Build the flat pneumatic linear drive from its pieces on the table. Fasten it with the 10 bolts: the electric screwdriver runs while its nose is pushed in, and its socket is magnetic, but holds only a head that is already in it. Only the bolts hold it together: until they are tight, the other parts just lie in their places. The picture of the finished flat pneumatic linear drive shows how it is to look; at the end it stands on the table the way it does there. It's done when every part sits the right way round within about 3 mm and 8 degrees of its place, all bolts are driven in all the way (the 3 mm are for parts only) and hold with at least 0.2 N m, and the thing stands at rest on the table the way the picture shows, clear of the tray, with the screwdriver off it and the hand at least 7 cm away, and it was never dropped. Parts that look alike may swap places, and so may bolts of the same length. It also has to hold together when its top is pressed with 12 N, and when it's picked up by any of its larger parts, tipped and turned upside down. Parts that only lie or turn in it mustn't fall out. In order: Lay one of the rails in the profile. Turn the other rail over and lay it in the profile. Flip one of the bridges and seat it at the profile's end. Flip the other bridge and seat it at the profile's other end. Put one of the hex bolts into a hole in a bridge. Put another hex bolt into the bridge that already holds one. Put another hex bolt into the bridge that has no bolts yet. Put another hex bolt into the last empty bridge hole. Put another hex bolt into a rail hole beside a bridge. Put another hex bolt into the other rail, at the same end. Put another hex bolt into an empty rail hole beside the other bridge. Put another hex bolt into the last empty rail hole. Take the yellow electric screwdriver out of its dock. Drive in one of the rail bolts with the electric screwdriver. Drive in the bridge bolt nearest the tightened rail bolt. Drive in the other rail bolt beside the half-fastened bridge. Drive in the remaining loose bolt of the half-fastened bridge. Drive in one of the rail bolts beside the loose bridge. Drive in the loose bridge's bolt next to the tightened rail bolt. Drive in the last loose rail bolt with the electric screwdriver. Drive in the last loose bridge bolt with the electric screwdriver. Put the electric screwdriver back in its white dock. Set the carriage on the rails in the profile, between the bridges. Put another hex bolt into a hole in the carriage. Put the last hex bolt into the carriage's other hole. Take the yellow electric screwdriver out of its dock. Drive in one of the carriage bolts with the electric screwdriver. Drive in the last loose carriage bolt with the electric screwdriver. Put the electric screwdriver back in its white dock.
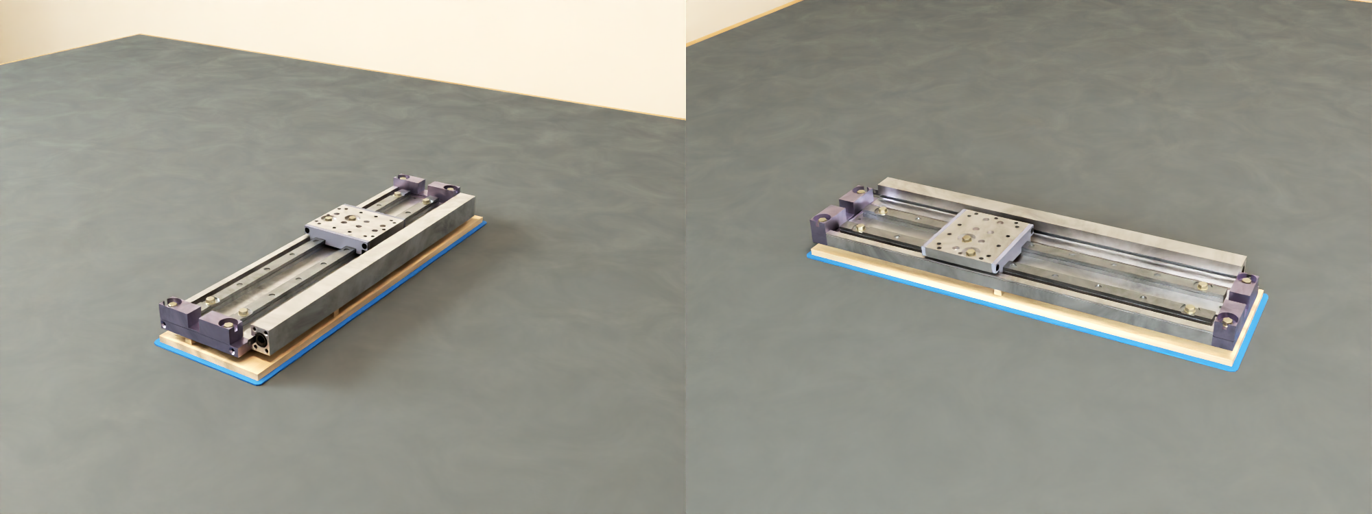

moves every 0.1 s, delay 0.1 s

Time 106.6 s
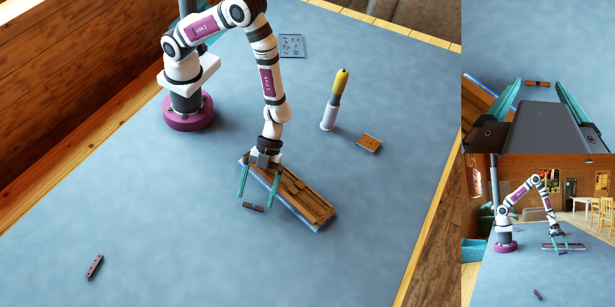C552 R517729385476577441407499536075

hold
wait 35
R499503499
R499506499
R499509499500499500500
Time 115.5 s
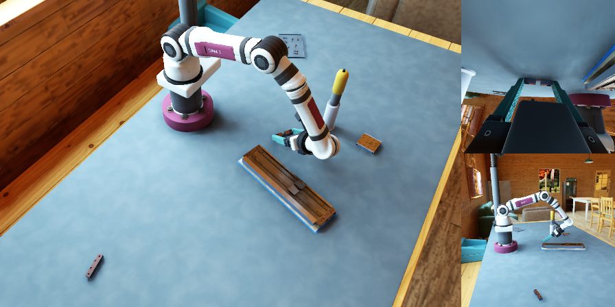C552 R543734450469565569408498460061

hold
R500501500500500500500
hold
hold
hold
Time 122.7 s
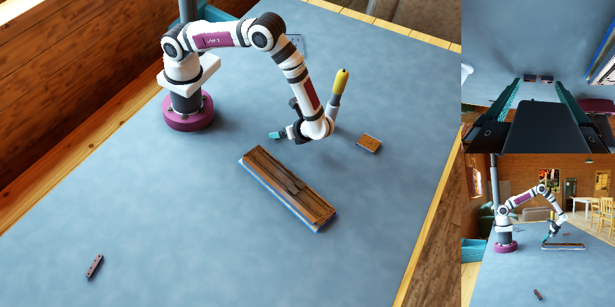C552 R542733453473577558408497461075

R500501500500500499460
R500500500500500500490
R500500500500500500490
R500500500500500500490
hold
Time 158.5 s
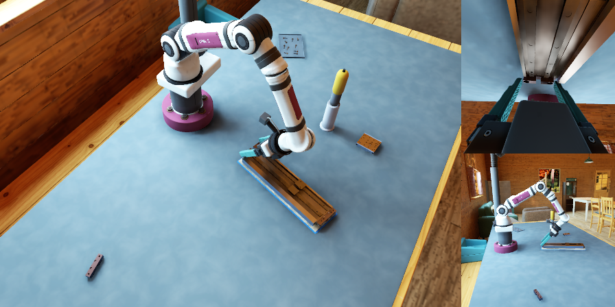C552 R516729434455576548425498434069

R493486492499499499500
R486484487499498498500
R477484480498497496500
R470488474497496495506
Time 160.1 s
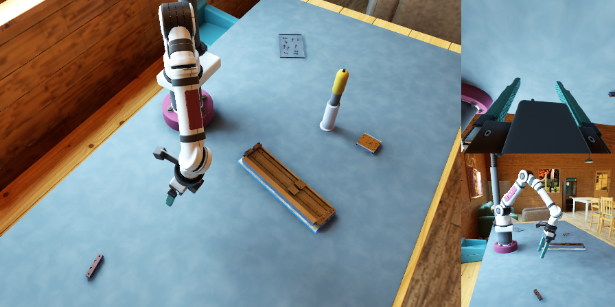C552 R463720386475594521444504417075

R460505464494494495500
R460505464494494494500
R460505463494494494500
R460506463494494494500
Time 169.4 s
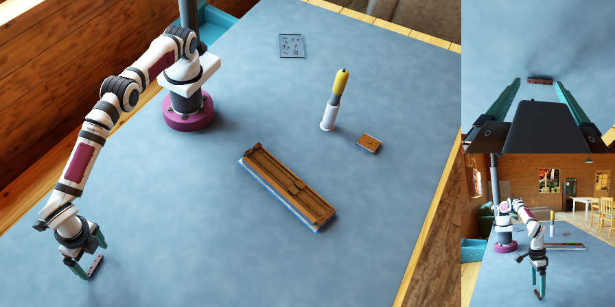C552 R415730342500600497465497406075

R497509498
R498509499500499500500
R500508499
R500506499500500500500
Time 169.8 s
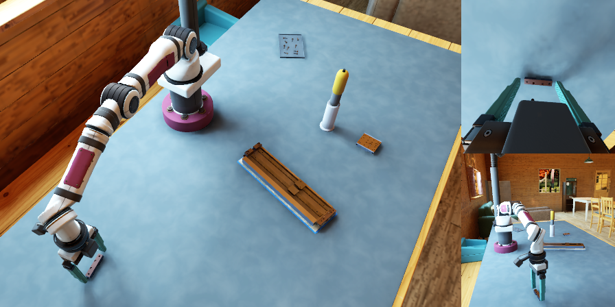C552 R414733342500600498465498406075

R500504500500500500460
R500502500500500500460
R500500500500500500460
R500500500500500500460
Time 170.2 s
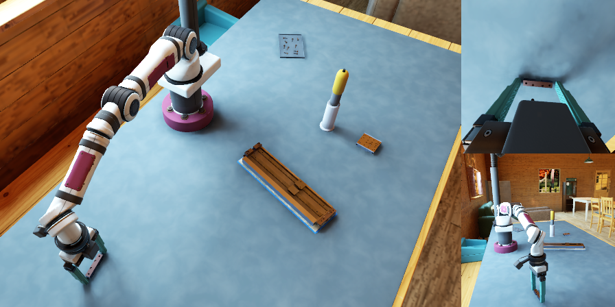C552 R414735341500600498466498406062

R500500500500500500490
R500500500500500500490
R500500500500500500490
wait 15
R500497500500501500500
R500494500500502500500
R500493500500506500500
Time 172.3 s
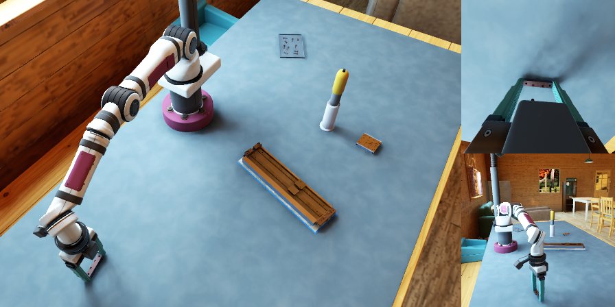C552 R414735341500600498465498406061

R500493500500511500500
R500494500500516500500
R500497500500518500500
R500502500501517500500
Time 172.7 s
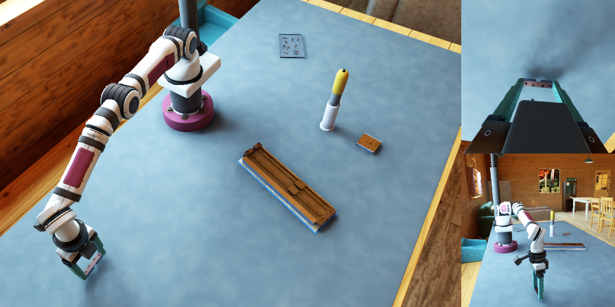C552 R414732341499600498452498412061

R500505500501513501500
R500507500500507501500
R500507499499503500500
R499506500
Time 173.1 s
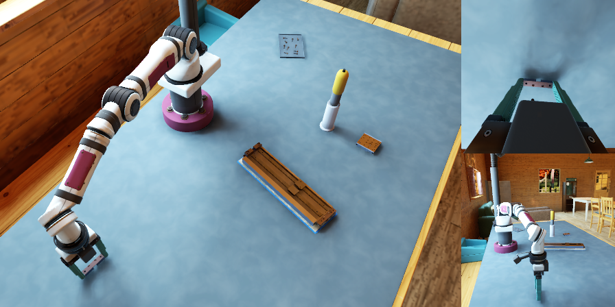C552 R414734341498600499436498423061

R499503500
R500501500
hold
hold
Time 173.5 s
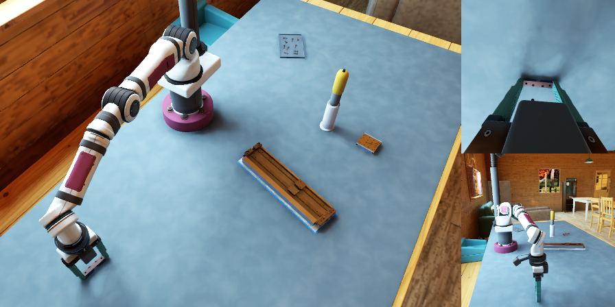C552 R414735341499600498435498424061

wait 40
R500500500500500500514
R500500500500500500512
hold
hold
hold
hold
hold
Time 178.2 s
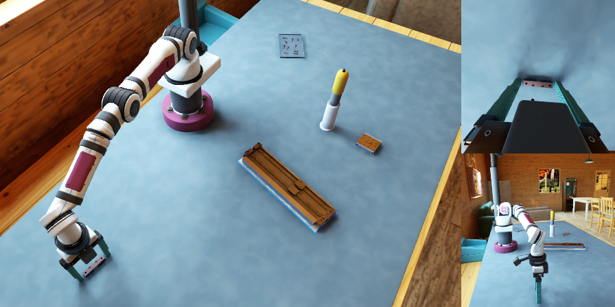C552 R414735341499600498435498424073

R500497500
R500494500500500499500
R500490500498500497500
R500489500495500494505
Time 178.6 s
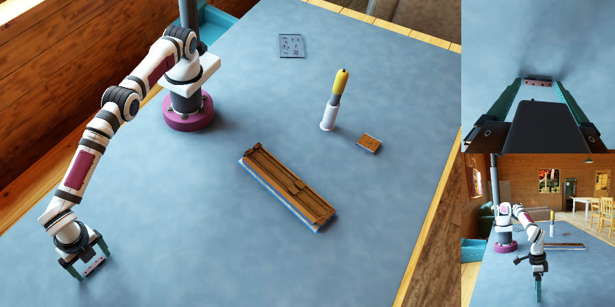C552 R414733341500600497435498424073

R500490500491500489500
R500492500488500486500
R501495500486500483500
R501497500484500481497
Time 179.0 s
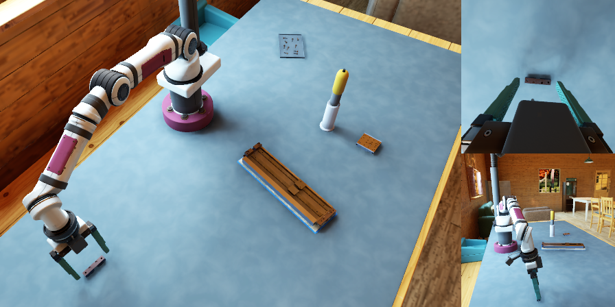C552 R414730341516597484435498424078

R500499500483500479500
R499498501483500480500
R499499501485500482500
R499499501487500484500
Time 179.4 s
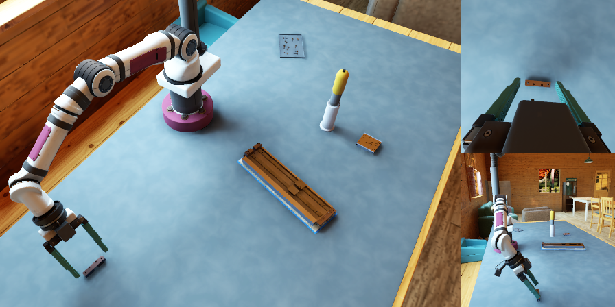C552 R414729341541583462435498424075

R500500500490500489500
R500499500493500493500
R499500500497500496500
R500500500
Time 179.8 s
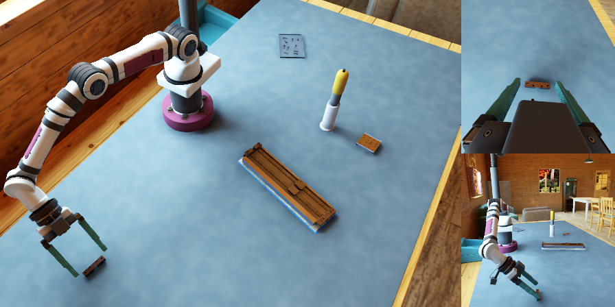C552 R414729341553571453434498425075

hold
hold
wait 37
R500501501
R500504501
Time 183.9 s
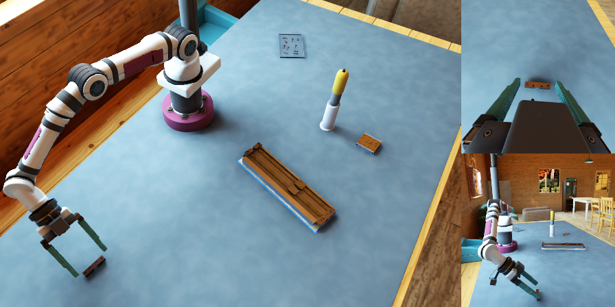C552 R414729341553570453434499424075

R499508500
R499511500
R499511500500501500500
R500508500
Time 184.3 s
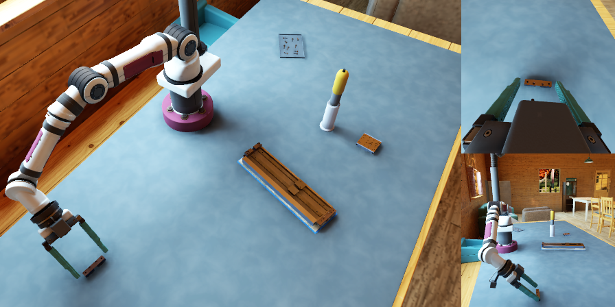C552 R414733342553570453435499424075

R500504500500500500460
R500501500500500500460
R500500500500500500460
R500500500500500500460
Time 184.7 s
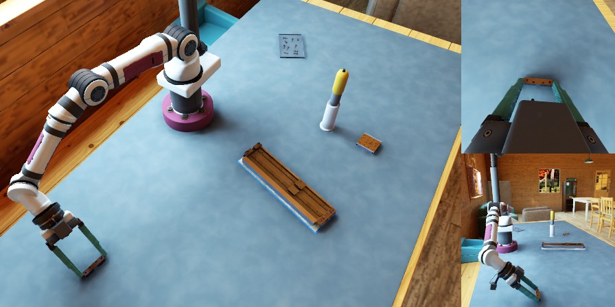C552 R414734342553570453434499425061

R500500500500500500490
R500500500500500500490
R500500500500500500490
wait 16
R500496500
R502492500501501500500
R507487502504503501500
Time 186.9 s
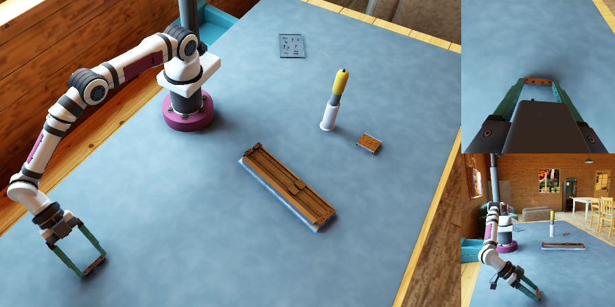C552 R414733342553570453434499425061

R515485506508505502500
R526486510514508503500
R534488513519511503500
R541491517522513503500
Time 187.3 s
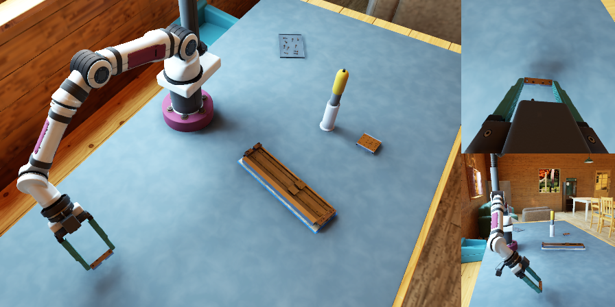C552 R422728345546578458426507433061

R544493519524514504500
R546495520526515504500
R546496520526515504500
R547497520526515504500
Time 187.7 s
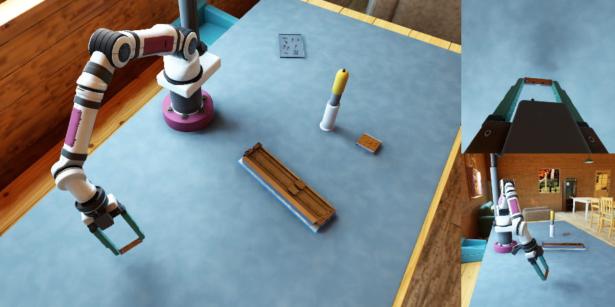C552 R440725352534592478413521456061

R547497520526515504500
R548499519526515504500
R549500519525516504500
R549502519525516505500
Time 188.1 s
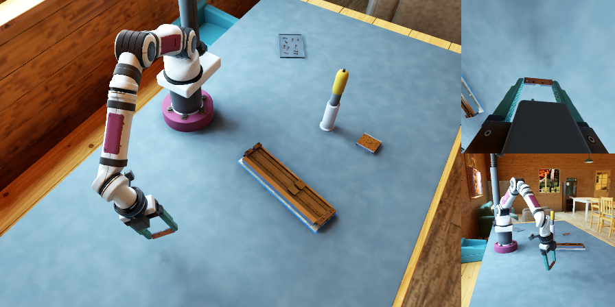C552 R460724360525597507405526485061

R549503519525516504500
R548504519525516504500
R549504518526516504500
R549505519526516504500
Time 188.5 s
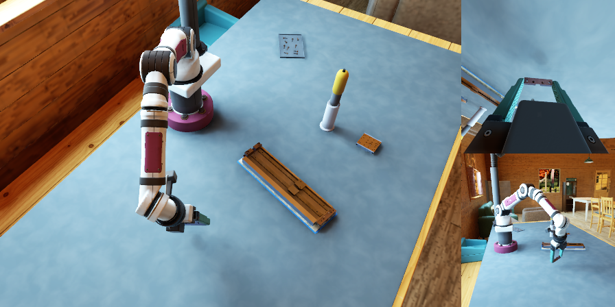C552 R480725368523591535403518516061

R548508520524516503500
R543510517521514503500
R536511513518512502500
R524513509512509501500
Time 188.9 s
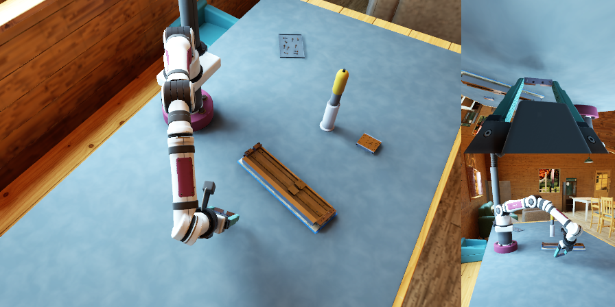C552 R499728375527577558408503539061

R514514505507505501500
R506512502504503500500
R502509500
R500505500
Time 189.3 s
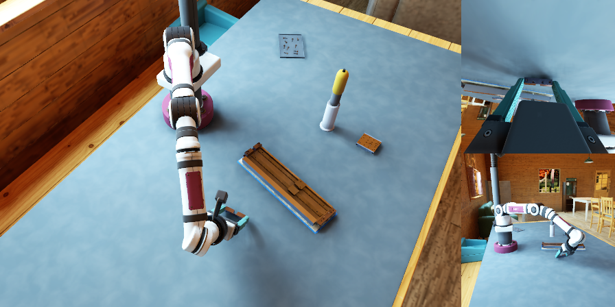C552 R504733378531571563411498545061

R500503500
hold
hold
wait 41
R500502500499500500515
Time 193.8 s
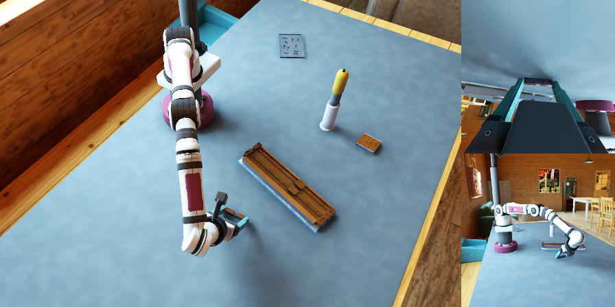C552 R504734377531571563411498546061

R500502500499500500512
hold
hold
hold
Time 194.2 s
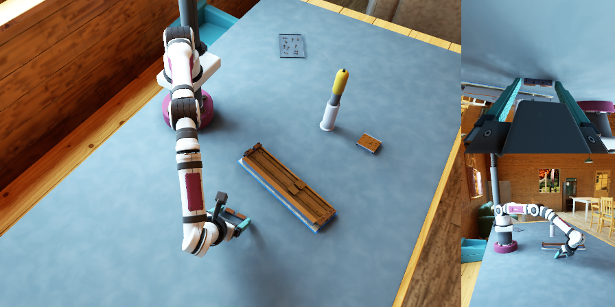C552 R504734377531572563411498546073

hold
R500498500
R500494500
R500491500498500501500
R500489501495500503500
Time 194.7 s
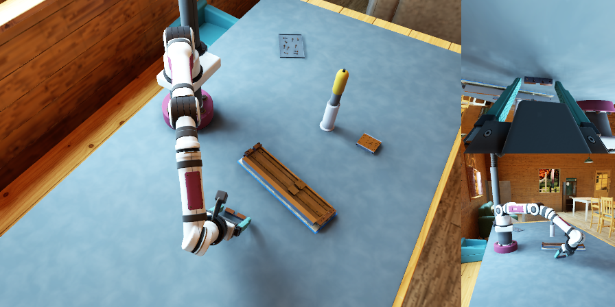C552 R504733377531572562411498546073

R500490501492500505505
R500492500488500506500
R500495500485500508500
R500498500484499509497
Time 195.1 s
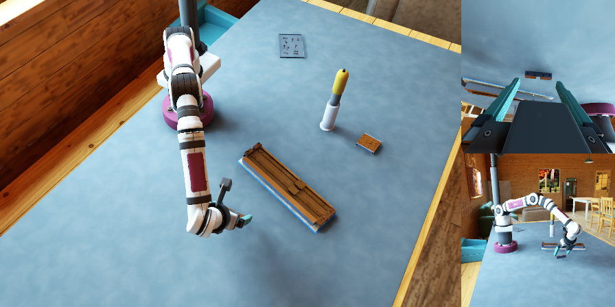C552 R504729378525582551411499546078

R500500500483499510500
R500501500483500510500
R501501500482500509500
R501500500482500509500
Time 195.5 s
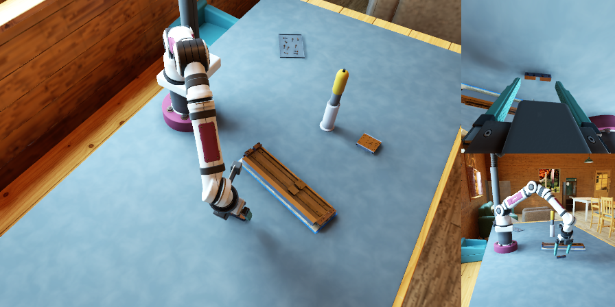C552 R504729378513595529412498547075

R500500500483500510500
R500500499483500510500
R500500499483500510500
R499500500482500510500
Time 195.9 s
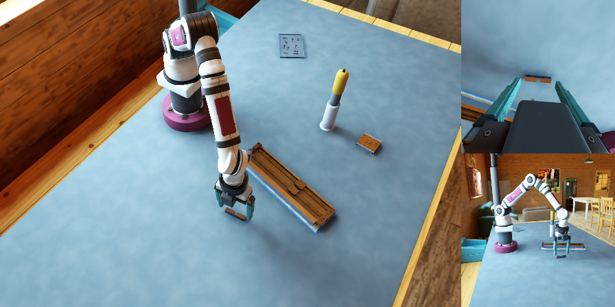C552 R504730378500600504412498547075

R500499500482500510500
R501499500483500509500
R501498500483500509500
R501499501483500510500
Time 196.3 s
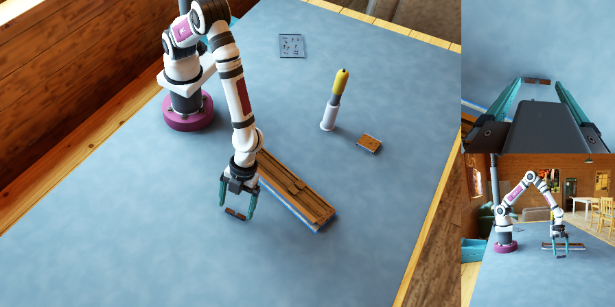C552 R504729378486597478412498548075

R501499501483500509500
R501499500485500508500
R501499500488500506500
R501499499491500504500
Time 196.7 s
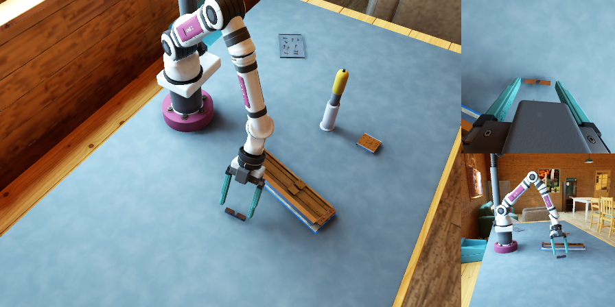C552 R505729379475587458412498547075

R501500500495500502500
hold
hold
hold
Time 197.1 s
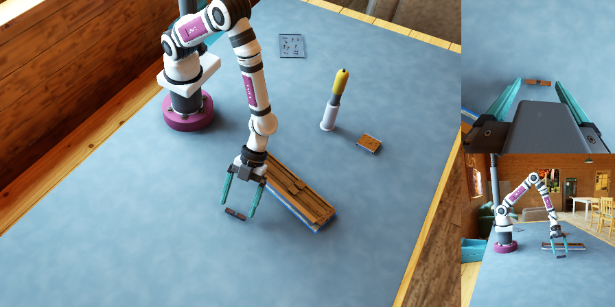C552 R505729379473583452412499548075

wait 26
R499503500
R499507500500501500500
R499511500
R499512500
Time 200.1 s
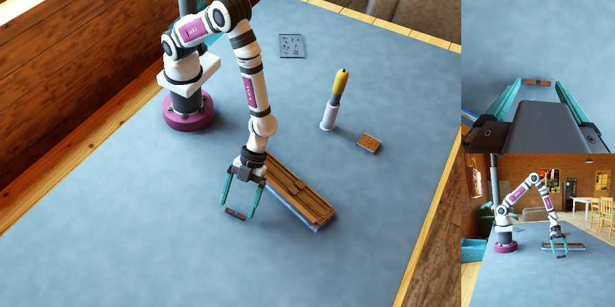C552 R505730379472583452412499548075

R500509500
R500505500500500500460
R500502500500500500460
R500501500500500500460
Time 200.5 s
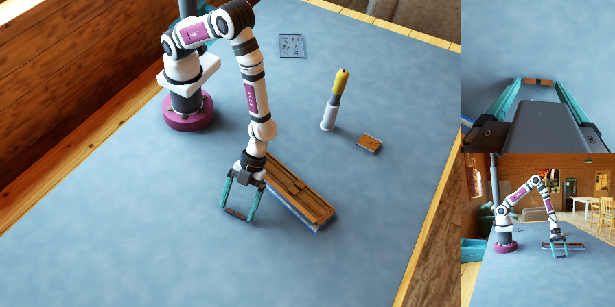C552 R504734378472583452413498549075

R500500500500500500460
R500500500500500500490
R500500500500500500490
R500500500500500500490
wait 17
R500499501
R500496501500500499500
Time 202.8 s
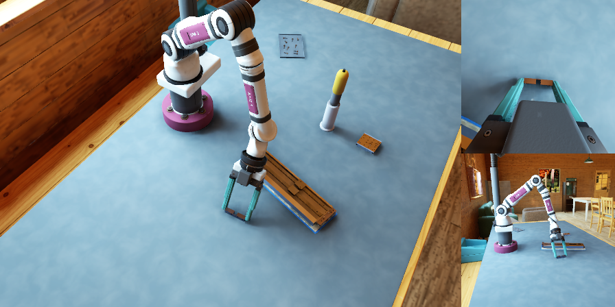C552 R504734378472583452413498549061

R500494500501501498500
R501492500503503495500
R502493501506504493500
R502494503508506490500
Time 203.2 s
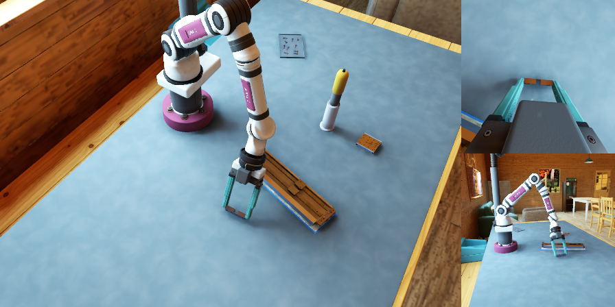C552 R505732379475586456414501551061

R503496503509507487500
R505497503510508486500
R505497502511508485500
R505497502511508485500
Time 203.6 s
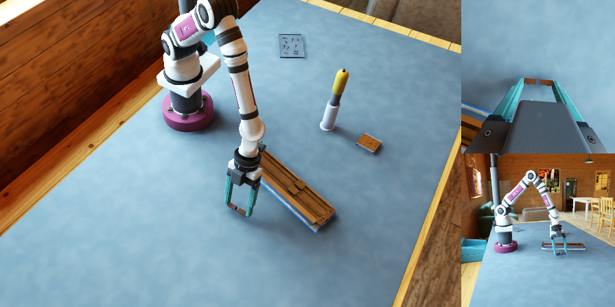C552 R506730380487595470421509560061

R504498503510508485500
R505499503510508485500
R506499502511508485500
R506499503511508485500
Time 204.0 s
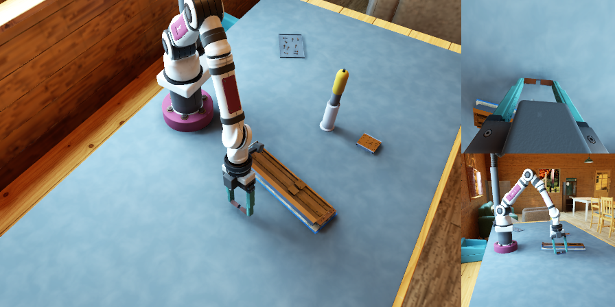C552 R508729381506599485431515571061

R506499503510508485500
R506500503510508485500
R506500502511507485500
R506498502511508484500
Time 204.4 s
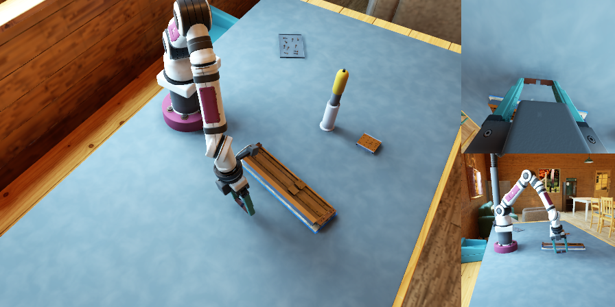C552 R510729382526597498443516581061

R505497502510508484500
R505496502510508485500
R506497502511508485500
R506497502511508485500
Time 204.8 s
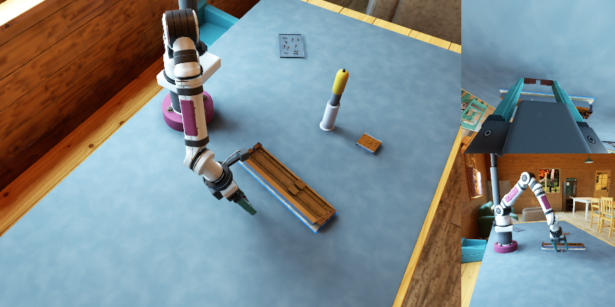C552 R513727383547588509457514589061

R505497502510508485500
R504497501510508485500
R504498501510508485500
R504499501510508486500
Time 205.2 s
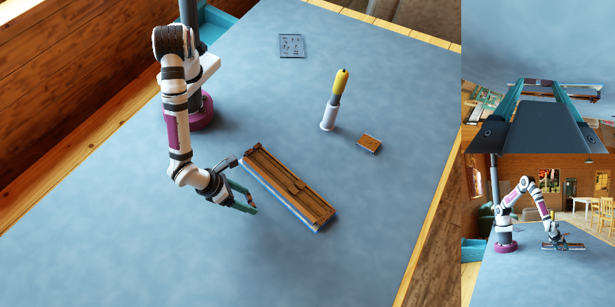C552 R514726383566574515470508595061

R504502500509507487500
R504506501508506489500
R502510501506505492500
R501514500504503495500
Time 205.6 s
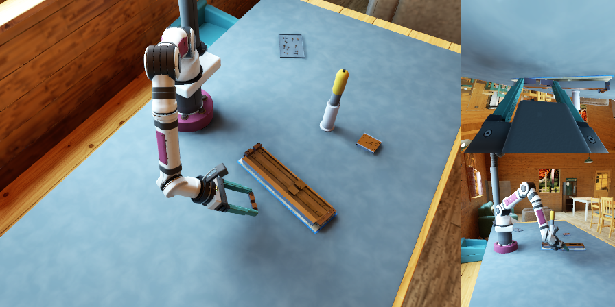C552 R516728383580558516481499598061

R501514500
R500512500
R500508500
R499505500
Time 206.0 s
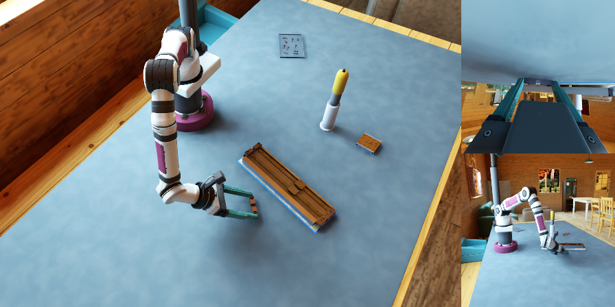C552 R516733383581556516482498598061

hold
R500501500
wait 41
R500500500500500500515
R500501500500500500512
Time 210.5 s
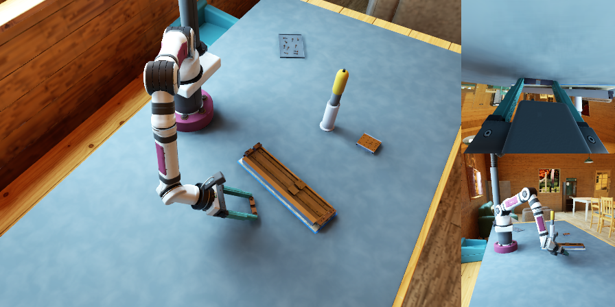C552 R516734383581556516482498598061

hold
R500500500
hold
R500497500
